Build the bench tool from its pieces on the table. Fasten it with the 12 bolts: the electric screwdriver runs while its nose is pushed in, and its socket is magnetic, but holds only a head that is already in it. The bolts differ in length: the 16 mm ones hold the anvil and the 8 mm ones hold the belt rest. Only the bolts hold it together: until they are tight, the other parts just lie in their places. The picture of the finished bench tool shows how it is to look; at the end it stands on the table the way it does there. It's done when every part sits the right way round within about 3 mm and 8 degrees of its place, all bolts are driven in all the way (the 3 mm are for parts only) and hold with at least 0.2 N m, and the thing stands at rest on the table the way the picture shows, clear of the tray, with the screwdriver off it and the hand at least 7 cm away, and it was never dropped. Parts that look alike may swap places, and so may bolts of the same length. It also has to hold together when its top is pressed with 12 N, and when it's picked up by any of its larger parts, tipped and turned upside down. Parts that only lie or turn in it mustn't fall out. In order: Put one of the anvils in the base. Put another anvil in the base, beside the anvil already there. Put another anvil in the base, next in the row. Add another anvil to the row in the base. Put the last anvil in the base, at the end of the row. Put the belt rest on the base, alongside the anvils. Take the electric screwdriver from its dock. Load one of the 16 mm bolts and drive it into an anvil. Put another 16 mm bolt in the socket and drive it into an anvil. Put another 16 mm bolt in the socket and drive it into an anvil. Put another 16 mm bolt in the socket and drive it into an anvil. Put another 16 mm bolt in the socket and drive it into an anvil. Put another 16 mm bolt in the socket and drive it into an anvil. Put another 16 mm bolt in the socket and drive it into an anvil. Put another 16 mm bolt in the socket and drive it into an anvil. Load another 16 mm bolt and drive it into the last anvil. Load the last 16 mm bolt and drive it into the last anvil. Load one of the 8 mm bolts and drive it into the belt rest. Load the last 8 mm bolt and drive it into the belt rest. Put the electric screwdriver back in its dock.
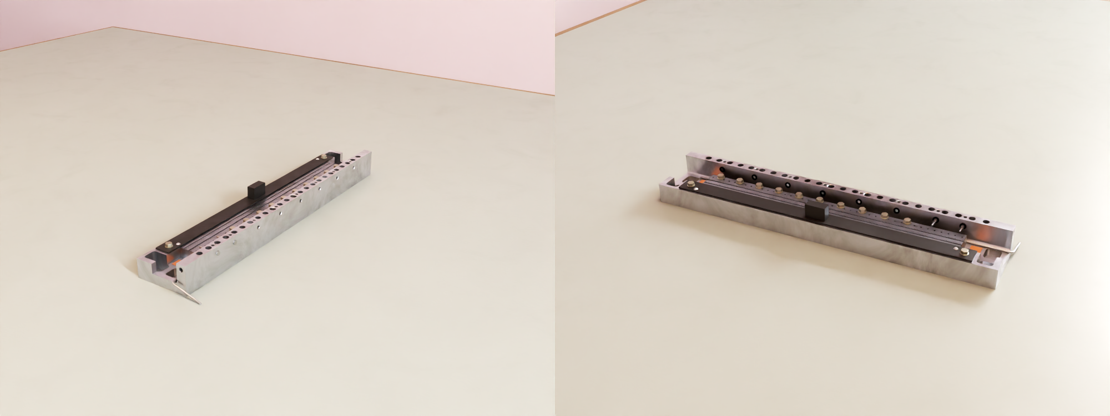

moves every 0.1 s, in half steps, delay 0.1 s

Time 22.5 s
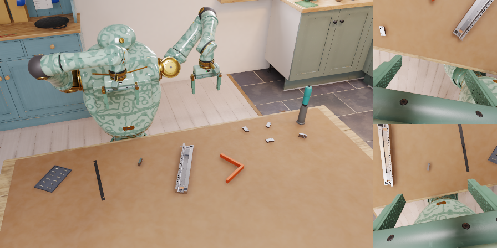C537 R433688535500600500403500475110e361643535 L521703587501600500403501475110e525639659

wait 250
R499498502 L499498502
R499488502 L499490502e490482502
R498474504 L498474504e484460502
R498460505498500499500e498460514 L498460504498500499500e486444502
R498450505e499450517 L498450504e490434502
R499442502e500442520 L498442504e494428499
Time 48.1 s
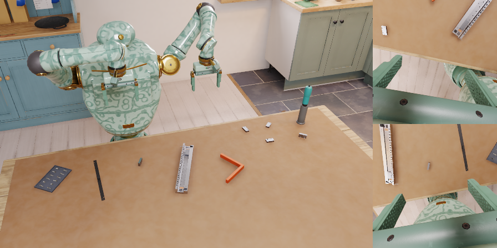C537 R433683536500600499403500475110e361638538 L521698587501600500403501475110e522632659

R500438500e503438519 L500438500e496424498
R500436500e502434516 L500436500e503420497
R500440500e501434513 L500438500e506418496
R500446500e501438507 L499444502e510416493
R501458498e502448501 L499454502e511422490
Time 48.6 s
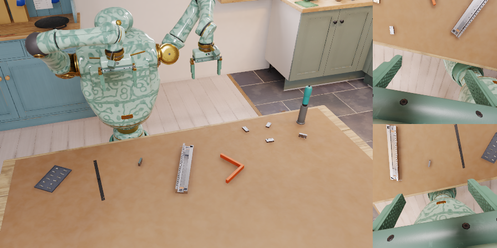C537 R433666536500600499403500475110e362623544 L521682587503600499403503475110e520615659

R502472496e500460496 L500466500502500505500e511434490
R500486496502500501500e500476491 L501482498e511452490
R499496497
hold
hold
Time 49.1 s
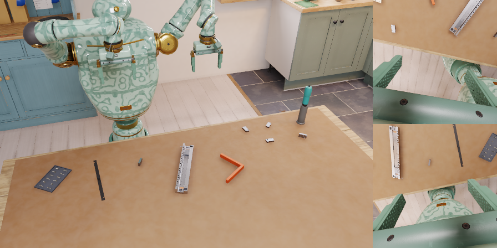C537 R433660536500600500403500475110e362615545 L521675587501600500403501475110e521603658

hold
hold
E503499
E522494
E551487
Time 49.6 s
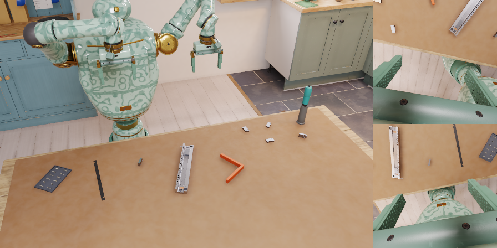C537 R433660535500600500403500475110e362615545 L521675587501600500403501475110e521604658

E578480
E589477
E577480
hold
hold
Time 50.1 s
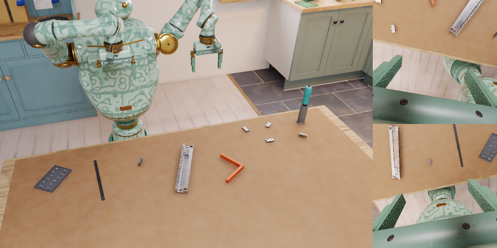C537 R433660535500600500403500475110e362615545 L521675587501600500403501475110e521604658

hold
hold
hold
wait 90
B500502500
B500507500
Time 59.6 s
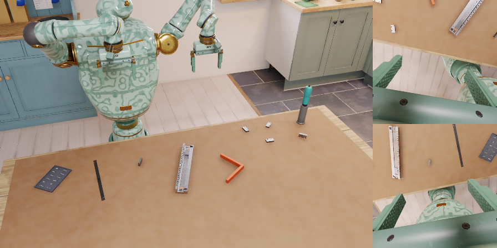C537 R433660535500600500403500475110e362615545 L521675587501600500403501475110e521604658

B500515500
B500522501
B500529501
B500536501
B500541500
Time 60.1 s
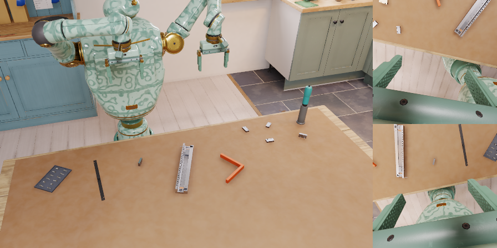C537 R442660538500600500403500475110e371615547 L530675590501600500403501475110e530604660

B500545501
B500548501
B500550501
R501500502 B500551501
B500549501
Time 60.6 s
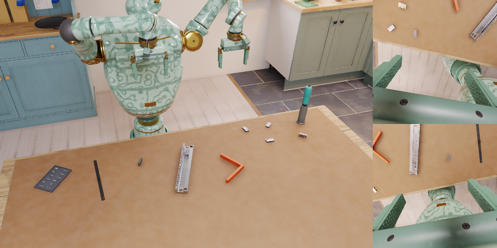C537 R466660544500600500403500474110e395615553 L554675596501600500403501474110e553604667

B500546501
B500543501
B500538501
B500532501
B500525500
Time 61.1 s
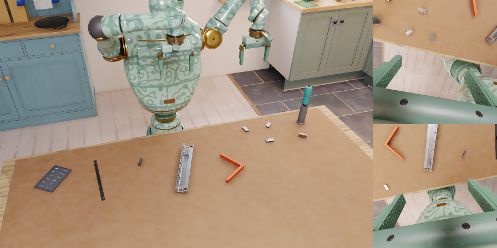C537 R491660551500600500403500474110e419615559 L578675603500600500403500474110e577604674

B500518500
B500510500
hold
hold
hold
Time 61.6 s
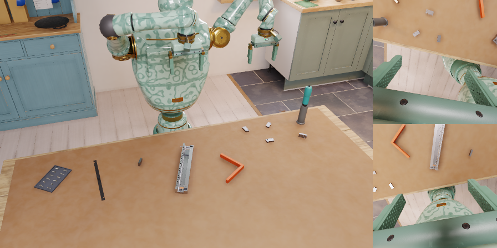C537 R499660553500600500403500474110e427615561 L586675605500600500403500474110e585604676

hold
hold
hold
hold
hold
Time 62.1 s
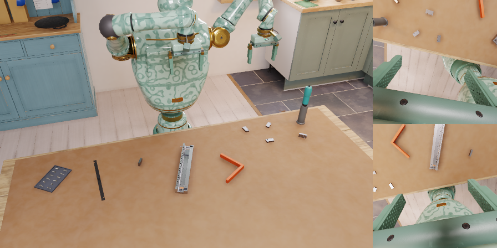C537 R498660553500600500403500474110e427615561 L586675605501600500403501474110e585604676

hold
hold
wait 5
E487500
E459500
E426500
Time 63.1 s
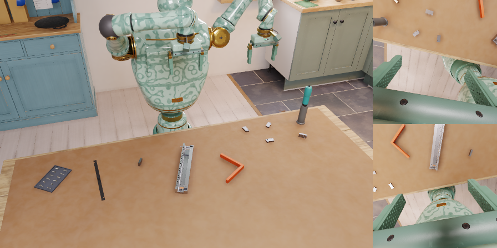C537 R498660553500600500403500474110e427615561 L586675605501600500403501474110e585604676

E400500
E392500
E404500
E434500
hold
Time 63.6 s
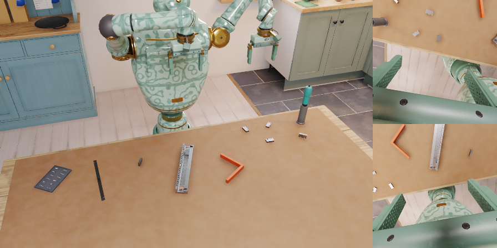C537 R498660553500600500403500474110e427615561 L586675605501600500403501474110e585604676

hold
hold
hold
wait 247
L501500502500504500500
L505500503499512502500
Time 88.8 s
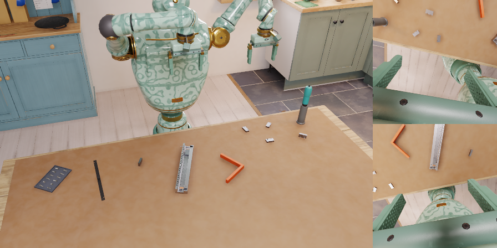C537 R498660553500600500403500474110e427615561 L586675605501600500403501474110e585604676

L512500508499522504500
L520502510499534504500
L526504511497548503500e533538517
L530508512497560505500
L532514513497570505500
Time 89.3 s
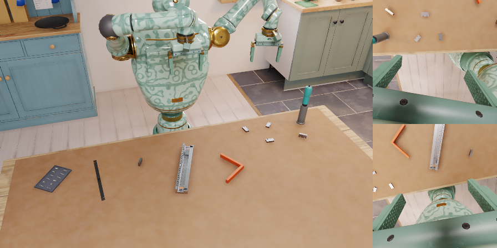C537 R498660553500600500403500474110e427615561 L591676607497600499400497506110e591611679

L536520512495580505500
L537526508495588505500
L537532502493596504500
L535538495491602504500
L531542486491608502500
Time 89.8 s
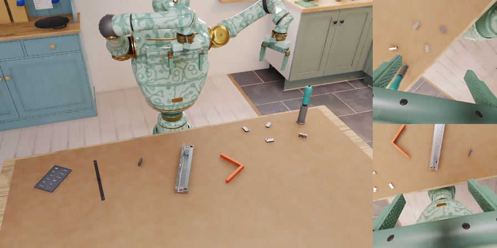C537 R498660553500600500403500474110e427615561 L601683609490599498437495577110e605632682

L527544476492612500500e541594461
L521546466490614497500
L515544459489612495500
L511538453489608495500
L505532450491602494500e514574433
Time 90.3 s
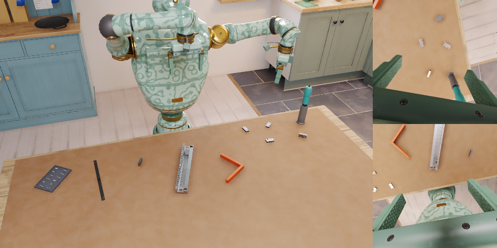C537 R498660553500600500403500474110e427615561 L607695600490599501536503593110e615656671

L501526449492594492500e508560434
L498520448492586490500
L495514451494574490500e501536444
L494508459496560493500
L496504470498544493500
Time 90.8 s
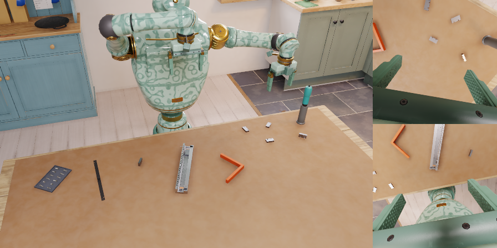C537 R498660552500600500403500474110e427615561 L607700586498600501592502538110e617671654

L497502481497528495500
L496500491499514498500
L499500498
hold
hold
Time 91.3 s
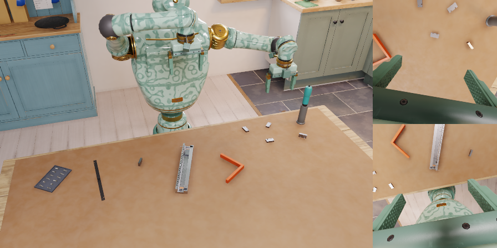C537 R498660553500600500403500474110e427615561 L606701583501600500598499520110e616674649

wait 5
R501500502
R505504505503502497500
R510508509508504494500
R515512512511508490500e496512491
R522516518516510488500
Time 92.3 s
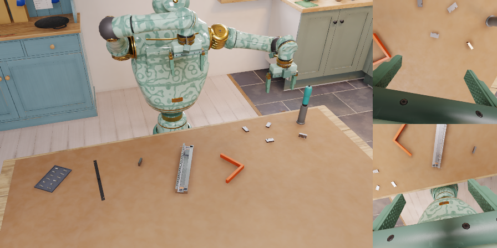C537 R500661554503600504403504476110e427616560 L606701583501600500598499520110e616674649

R528518526521512485500e494522484
R533518532526516482500e492526483
R538516537530522479500e491532481
R542512543537526477500e490538477
R548506546546532477500e488544474
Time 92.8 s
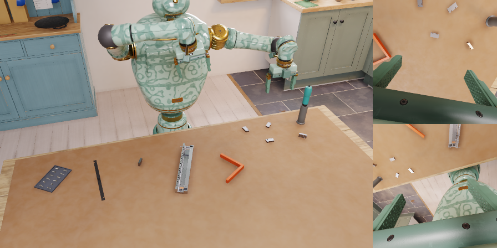C537 R509666562521595524403523495110e426622556 L606701583501600500598499520110e616675649

R551498549554536477500e488548474
R553488550562540479500
R552474545569546481500e486560475
R552462537578550486500 Le501496502
R551450526589552491500
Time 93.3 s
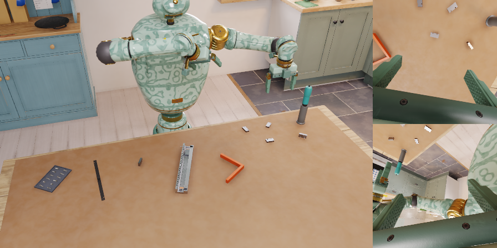C537 R523663574552565555416528546110e423636549 L606701583501600500598499520110e616675648

R545440510599554496500
R541442486610554501500e478578484 L498502501
R536440460619552505500
R527450437625550511500
R519466414635548516500
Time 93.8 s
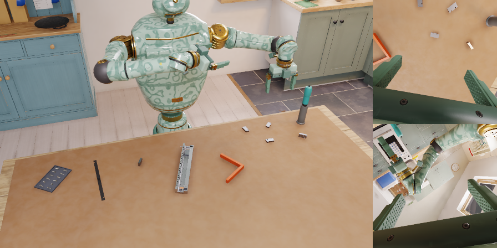C537 R534648571582507557450459576110e419654545 L606701583501600500598499520110e616674649

R510488393642544518500
R499518380647542517500
R488554375651540518500
R477588378652538518500
R468620390652536518500e469582523
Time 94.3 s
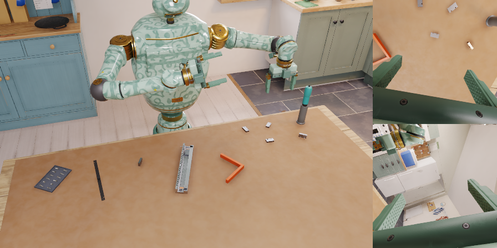C537 R535653541598479503480404480110e411675546 L606701583501600500598499520110e616674649

R456648409649538517500
R443664429642542518500e465570530
R428670452632546519500
R416664467617548521500e464550534
R404652480603550524500e466544534
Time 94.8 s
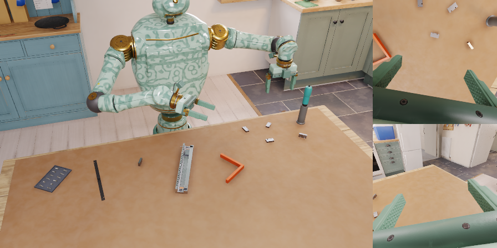C537 R520694521590522462464487407110e402694553 L606701583501600500598499520110e616674649

R398640495593552525500e468538533
R392630510581552528500e468534533
R388616524573548528500e470530533
R388602532565546528500e471526531
R392590541556544530500e473522530
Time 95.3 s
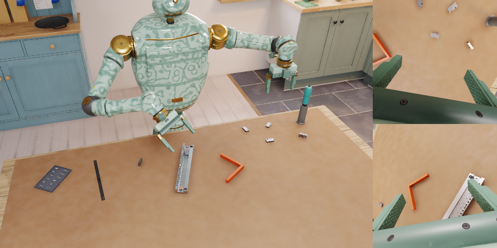C537 R492729522560571464425537446110e393705563 L606701583501600500598500520110e616674649

R395576544550542530500e476518529
R397564545544538530500e476514529
R403552546537534531500e478514527
R411540544531530529500e481512524
R419532540526526526500e482508522
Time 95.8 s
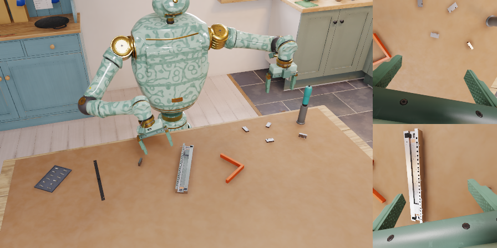C537 R464747534528594483404527492110e385710571 L606701583501600500598499520110e616674649

R429526535520522524500e482506520
R436520530517518521500e485506517
R443514526514516518500e488506515
R453510520510514517500e491504512
R462508517508510515500e494500509
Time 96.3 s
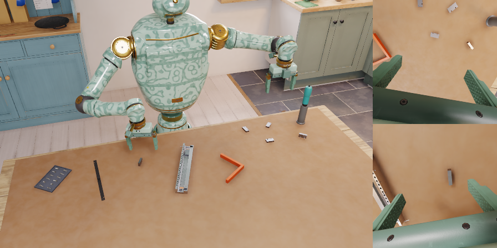C537 R447752542508600496401508513110e380712577 L606701583501600500598499520110e616674649

R470506513506506510500
R479502509504504507500e495502505
R488500505503504505500
hold
hold
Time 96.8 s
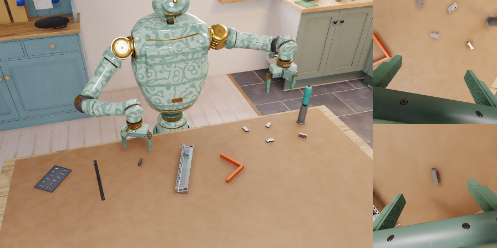C537 R441754545500600500402500519110e378712579 L606701583501600500598499520110e616674649

hold
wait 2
L499504502500500500495
L499522502
L498546501500500500492e498514514
L498572499
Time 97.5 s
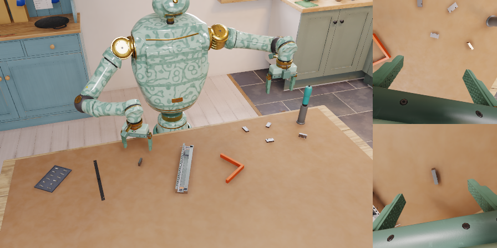C537 R441754545500600500402500519110e379712579 L606703583501600500598499520105e616675649

L498590499500500500492
R500500500 L496596501
L495594503498500499492
L496594501
L499592498498500499492
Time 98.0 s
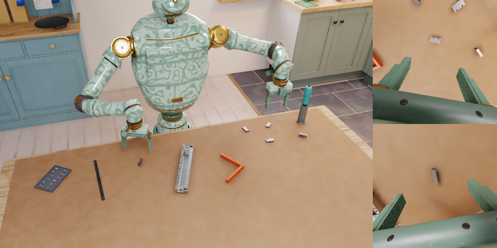C537 R441754545500600500402500519110e379712579 L605727583500600500598500520081e614684654

L501592496
L502594499500500500492
L501594502
L501594504498500499497
L501584504e474550505
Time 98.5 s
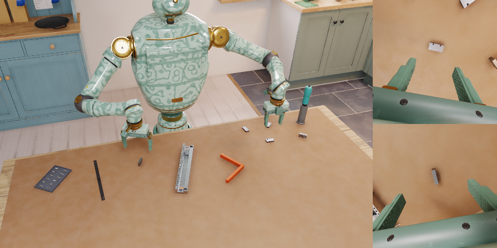C537 R441754545500600500402500519110e379712579 L605753583500600500598500520065e609698655

L501570502
L500550500
L496532499
L498514499
hold
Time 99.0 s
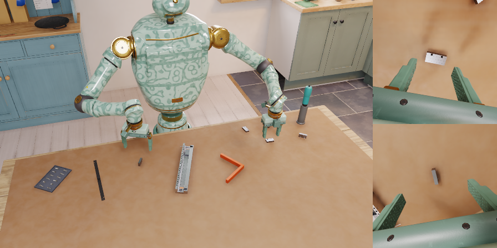C537 R441754545500600500402500519110e379712579 L605770583500600500598500520062e604707655

hold
hold
L498500499
hold
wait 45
L501506502
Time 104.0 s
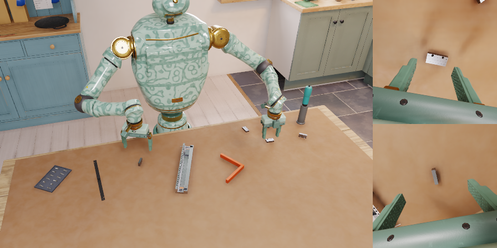C537 R441754545500600500402500519110e379712579 L605770583500600499598500520062e603708655

L501516504500500500492
L501522502
L501524502502500499496
L502520501
L500514500
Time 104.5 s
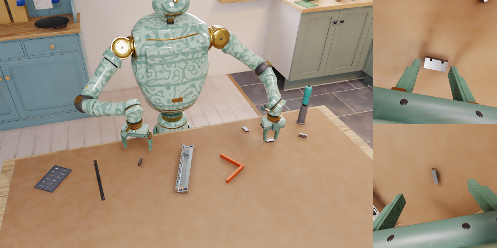C537 R441754545500600500402500519110e379712579 L605775583500600501598499520050e602709655

L500506500498500499500
hold
hold
L500500500500500500484
hold
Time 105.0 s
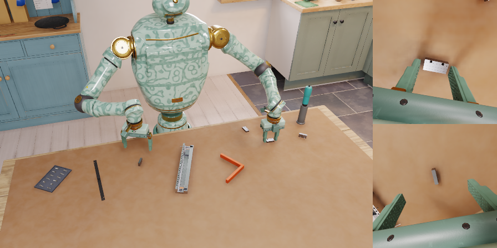C537 R441754545500600500402500519110e379712579 L606777583501600500598499520050e601710655

hold
hold
hold
L499500502500500500493
L499500502500500500504
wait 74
R499508502500500500460 L500494500
R499528504500500500460 L502480499
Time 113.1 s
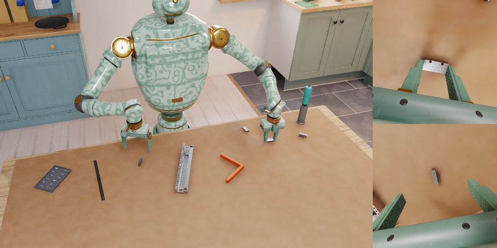C537 R441754545500600500402500519110e379712579 L606777583501600500598499520040e601710655

R497546503498498499460 L502460499
R499556504 L496442499500498500500
R501554504e513532530 L481440495500494500500
R499540502500500500460 L450454485499484502500
R499524502500500500461 L424470475501474502500e491514471
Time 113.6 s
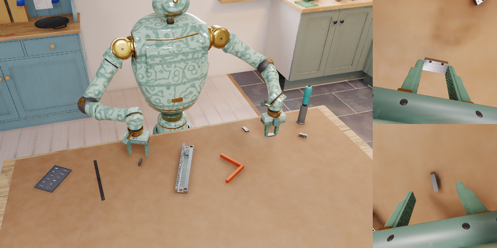C537 R441765545501600499402501518070e381718585 L604766583501600500597499522040e605705655

L407484469502468501500
L399492467500468500500
L395494467500468500500
L394496469500466500500
R500500500 L395498474499466502500e461530446
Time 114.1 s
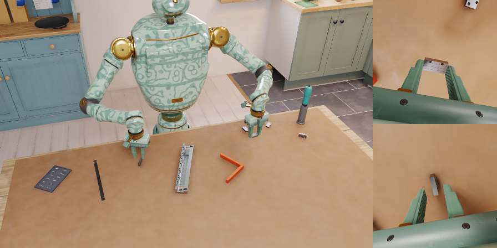C537 R441768546500600500402501518031e381720586 L580762575501600500588499548040e600711644

L395498474499466502500
L398500470500466500500
L401500469500466500500
L399498469499466502500e444520437
L397496468499466502500
